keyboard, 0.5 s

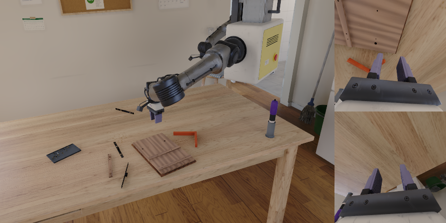R 237 553 1770, 0 100 0, 17 0 99, 46. L -88 631 1236, 0 100 0, -54 0 84, 37. Base. Camera 763, -2 43 90, 100 4 0

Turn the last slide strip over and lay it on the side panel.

L> a51 f15 s36 q15 z9
